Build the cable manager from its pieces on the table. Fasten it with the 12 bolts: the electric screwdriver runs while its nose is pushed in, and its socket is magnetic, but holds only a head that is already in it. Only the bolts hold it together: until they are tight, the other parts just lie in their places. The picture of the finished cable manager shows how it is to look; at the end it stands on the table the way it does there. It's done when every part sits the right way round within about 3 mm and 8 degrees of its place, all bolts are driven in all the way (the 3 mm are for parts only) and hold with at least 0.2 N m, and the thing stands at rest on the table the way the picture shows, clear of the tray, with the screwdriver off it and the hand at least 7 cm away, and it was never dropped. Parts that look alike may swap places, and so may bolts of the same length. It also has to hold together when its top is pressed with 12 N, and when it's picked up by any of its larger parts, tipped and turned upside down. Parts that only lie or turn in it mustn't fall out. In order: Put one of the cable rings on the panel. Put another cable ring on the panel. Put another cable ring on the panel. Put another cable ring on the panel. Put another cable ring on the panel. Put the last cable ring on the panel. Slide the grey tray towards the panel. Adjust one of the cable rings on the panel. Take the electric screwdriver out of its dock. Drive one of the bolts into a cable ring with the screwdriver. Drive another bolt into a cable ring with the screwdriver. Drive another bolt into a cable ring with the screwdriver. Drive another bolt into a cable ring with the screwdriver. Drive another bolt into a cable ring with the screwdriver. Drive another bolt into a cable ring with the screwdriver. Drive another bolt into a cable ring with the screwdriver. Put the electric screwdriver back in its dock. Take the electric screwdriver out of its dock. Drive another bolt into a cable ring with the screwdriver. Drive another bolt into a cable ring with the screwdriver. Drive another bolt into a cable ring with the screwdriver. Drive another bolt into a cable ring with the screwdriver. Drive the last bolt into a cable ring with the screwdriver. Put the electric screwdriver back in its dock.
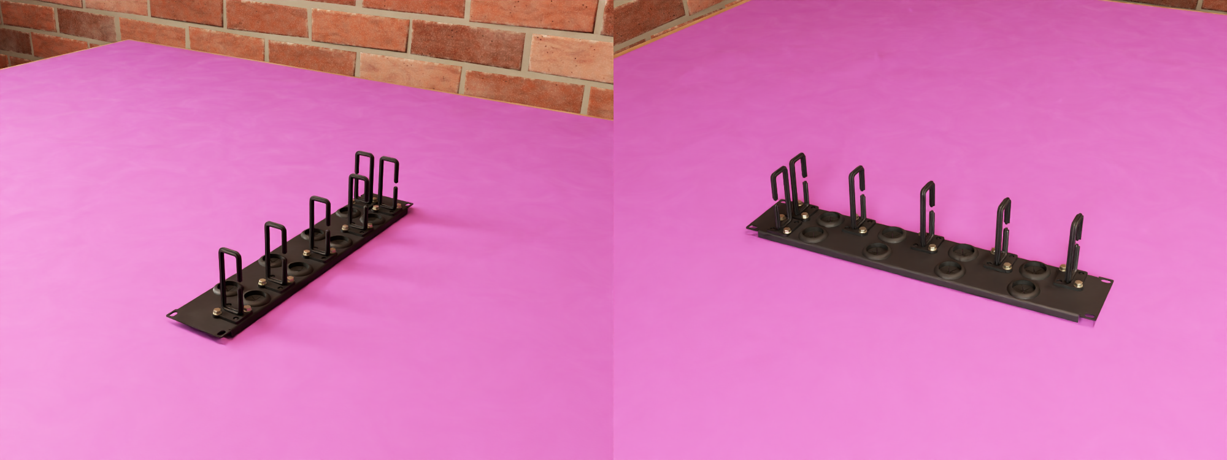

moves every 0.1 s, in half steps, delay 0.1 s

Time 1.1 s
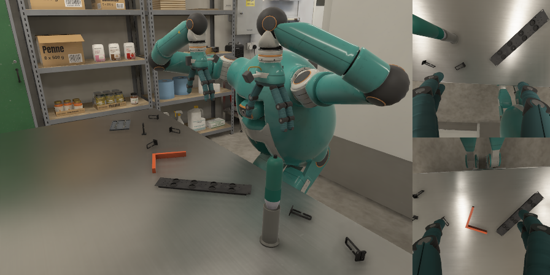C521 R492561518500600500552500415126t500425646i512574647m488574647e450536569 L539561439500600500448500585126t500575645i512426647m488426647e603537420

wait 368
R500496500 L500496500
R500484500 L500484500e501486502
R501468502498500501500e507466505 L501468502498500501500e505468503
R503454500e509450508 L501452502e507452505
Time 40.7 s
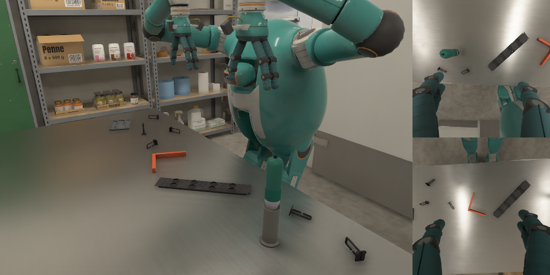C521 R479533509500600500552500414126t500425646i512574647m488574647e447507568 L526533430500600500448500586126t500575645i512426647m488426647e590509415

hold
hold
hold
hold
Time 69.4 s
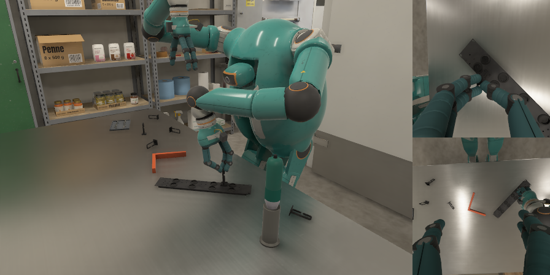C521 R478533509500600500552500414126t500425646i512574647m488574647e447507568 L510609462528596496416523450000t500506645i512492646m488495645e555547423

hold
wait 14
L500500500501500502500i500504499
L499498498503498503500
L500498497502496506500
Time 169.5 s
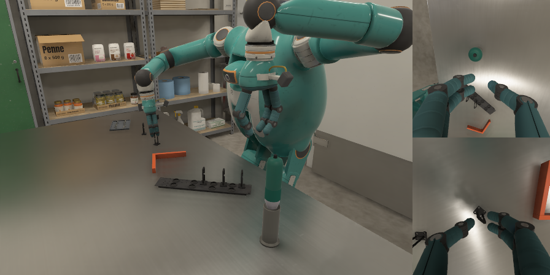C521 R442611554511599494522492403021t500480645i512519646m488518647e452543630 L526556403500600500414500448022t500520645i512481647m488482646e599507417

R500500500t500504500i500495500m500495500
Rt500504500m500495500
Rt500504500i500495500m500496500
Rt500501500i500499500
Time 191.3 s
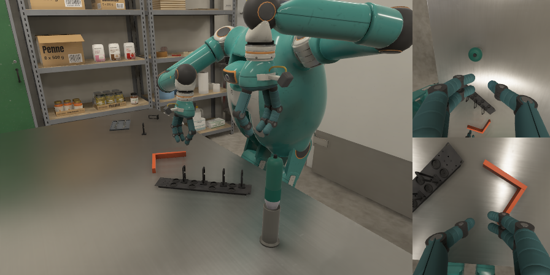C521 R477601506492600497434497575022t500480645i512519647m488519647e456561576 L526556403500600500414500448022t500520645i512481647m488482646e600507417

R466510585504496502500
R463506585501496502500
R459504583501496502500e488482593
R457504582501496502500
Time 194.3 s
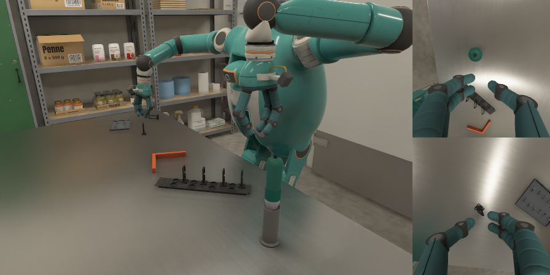C521 R424600588488599500426491566022t500480645i512519647m488519647e465528653 L526556403500600500414500448022t500520645i512481647m488482646e599507417

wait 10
R500502500
R501510502
R503520503498498501500
R504530505
R502536506
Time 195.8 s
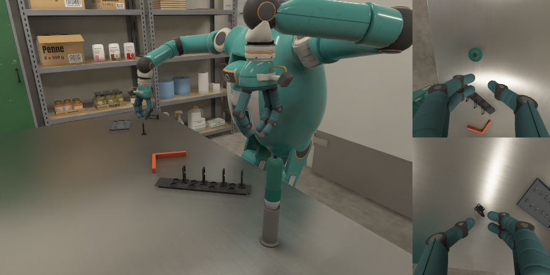C521 R424603588488599499425491566022t500480645i512519647m488519647e465529654 L526556403500600500414500448022t500520645i512481647m488482646e599507417

R501534504
R500526503
R498518501
R498512501
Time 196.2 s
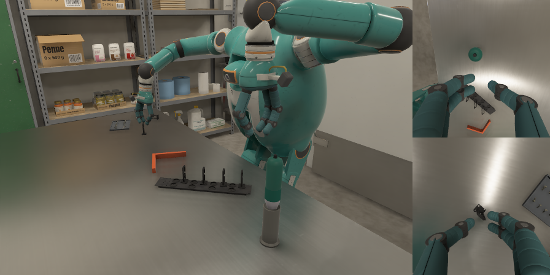C521 R424610589488599499425491566022t500480645i512519647m488519647e465532654 L526556403500600500414500448022t500520645i512481647m488482646e599507417

R500508500
hold
hold
R500500500t500503500i500497500m500497500
Rt500505500i500494500m500495500
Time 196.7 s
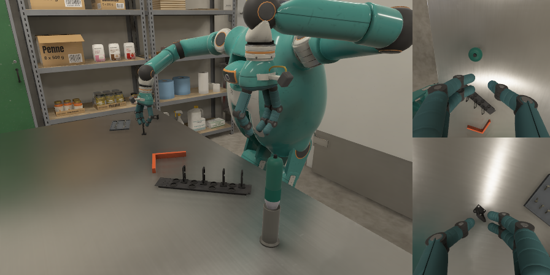C521 R424611589487599499425491566022t500480645i512519647m488519647e465534654 L526556403500600500414500448022t500520645i512481647m488482646e599507417

Rt500505500m500495500
Rt500501500i500498500m500499500
Rt500504499i500496499m500497499
Rt500505498i500496498m500496498
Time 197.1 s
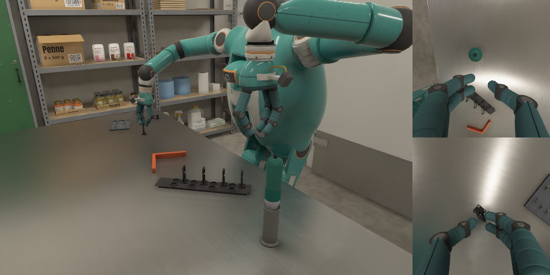C521 R424611589487599499425491566013t500484645i512514647m488515647e466534654 L526556403500600500414500448022t500520645i512481647m488482646e599507417

Rt500504499m500496499
Rt500503499
hold
Ri500499500m500499500
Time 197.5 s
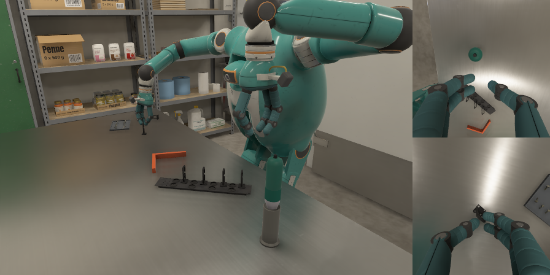C521 R424611589487599499425491566005t500489644i512511645m488511645e466533654 L526556403500600500414500448022t500520645i512481647m488482646e599507417

Rt500501500m500499500
Ri500499500
Rt500501500i500499500m500499500
Rt500501500i500498500m500499500
Rt500501500m500499500
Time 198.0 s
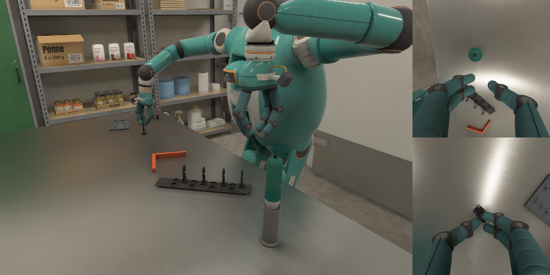C521 R424611589487599499425491566003t500490644i512510645m488510645e466533654 L526556403500600500414500448022t500520645i512481647m488482646e599507417

Rt500501500m500499500
Rm500499500
R500498500t500501500i500499500m500499500
R500496500m500499500
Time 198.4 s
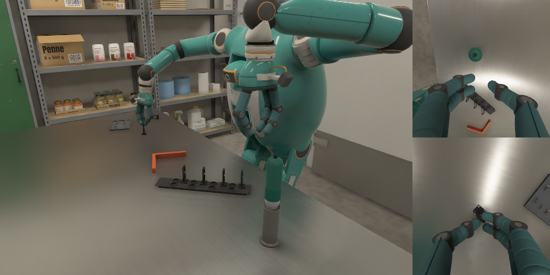C521 R424611589487599499425491566001t500491644i512509645m488509645e465533654 L526556403500600500414500448022t500520645i512481647m488482646e599507417

R499488498t500502500i500498500
R500480497m500499500
R502476499m500499500
R500478500t500502499i500497499m500498500
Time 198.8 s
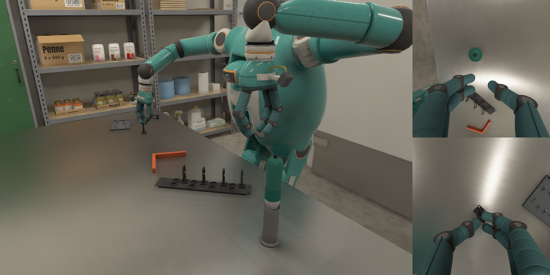C521 R424608589487599499425491566000t500492644i512508646m488508645e465531654 L526556403500600500414500448022t500520645i512481647m488482646e599507417

R500484500
R500490500
hold
hold
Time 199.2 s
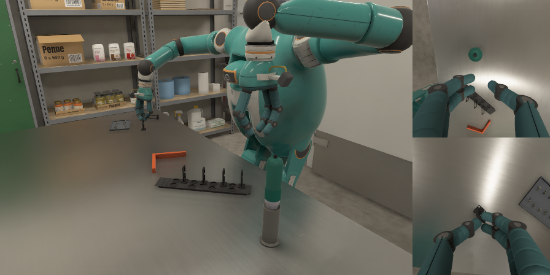C521 R424605589487599499425491566000t500492644i512508646m488507645e465530654 L526556403500600500414500448022t500520645i512481647m488482646e599507417

R498500501
hold
hold
hold
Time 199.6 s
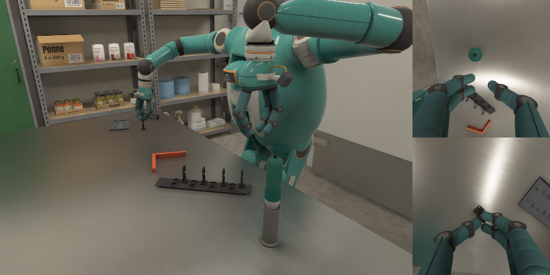C521 R424605589487599499425491566000t500492644i512508646m488506645e465530654 L526556403500600500414500448022t500520645i512481647m488482646e599507417

hold
hold
hold
Ri500497499
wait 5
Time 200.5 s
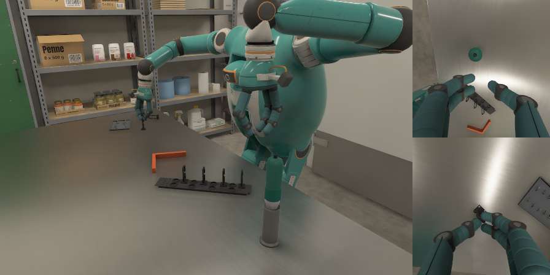C521 R424605589487599499425491566000t500492644i512508646m488506645e465530654 L526556403500600500414500448022t500520645i512481647m488482646e599507417

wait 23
R502498493
R504496483
R509492467
R515486446500502500500e477518469
R521482428500506500500
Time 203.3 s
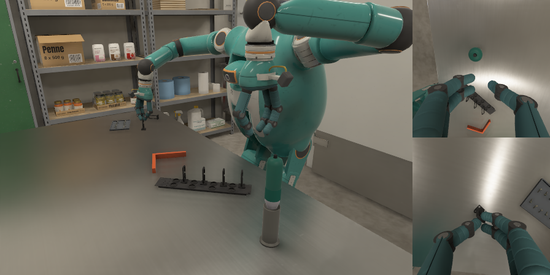C521 R425604585487599499425491566000t500492644i512508646m488506645e464532652 L527556403500600500414500448022t500520645i512481647m488482646e599507417

R527478410500506500500
R531480402499506498500
R528480402499506498500
R525480407500506500500i500497499
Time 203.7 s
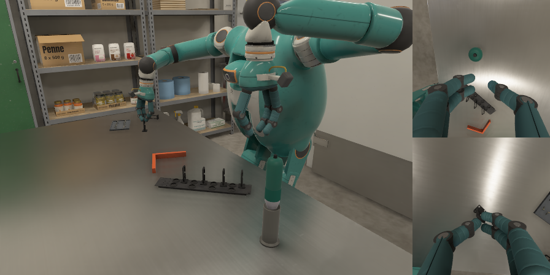C521 R431600567488599499428492569000t500492644i512508646m488506645e457539640 L526556403500600500414500448022t500520645i512481647m488482646e599507417

R523480408500504500500
R521484410499504498500
R521488410499506498500
R523490408500506500500
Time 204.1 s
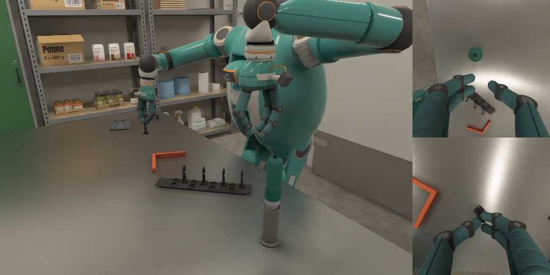C521 R436595545488599499431493572000t500492644i512507646m488506645e449547617 L526556403500600500414500448022t500520645i512481647m488482646e599507417

R529488406498504501500t500502500
R533488405498504501500e489504405
R535488404500506500500
R535492404499506498500m500499500
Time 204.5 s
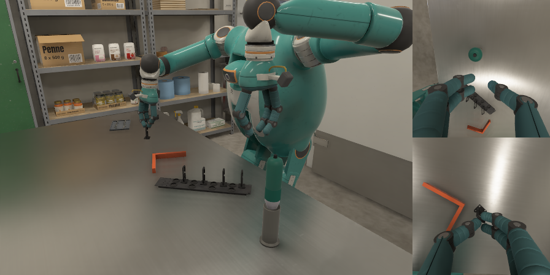C521 R443593524488599499434492574000t500492645i512507646m488506645e447549596 L526556403500600500414500448022t500520645i512481647m488482646e599507417

R535496401497506500500i500496499
R536502403498506501500
R539504403500504500500t500503499
R540508404499504498500
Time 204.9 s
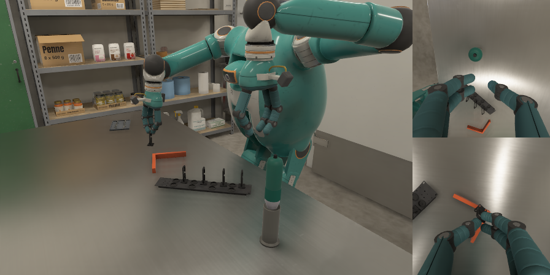C521 R451593503488599500437493577000t500492645i512507646m488506645e451549574 L526556403500600500414500448022t500520645i512481647m488482646e599507417

R545512406497506500500m500499500e533494411
R546518411498506501500
R547520415498506501500i500496498
R543526426
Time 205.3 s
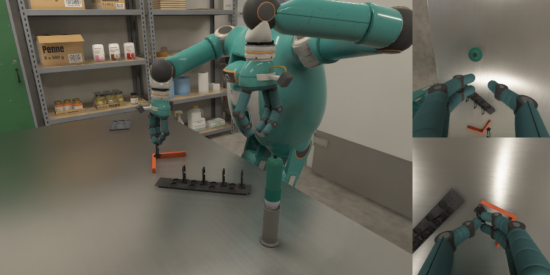C521 R459595486489599500440493580000t500492645i512507646m488505645e457548559 L526556403500600500414500448022t500520645i512481647m488482646e599507417

R537534441497502500500
R525538461
R512538477i500496499
R502534490500502500500
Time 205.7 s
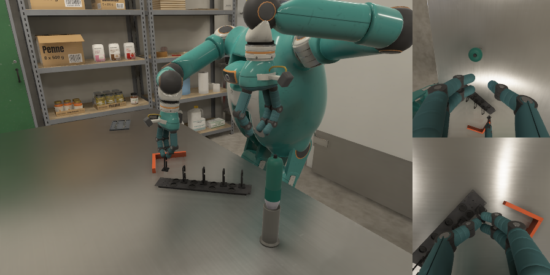C521 R467602473489599500442494581000t500492645i512507646m488505645e466550548 L527556403500600500414500448022t500520645i512481647m488482646e599507417

R502526499
R500514500
R500504500t500503499
hold
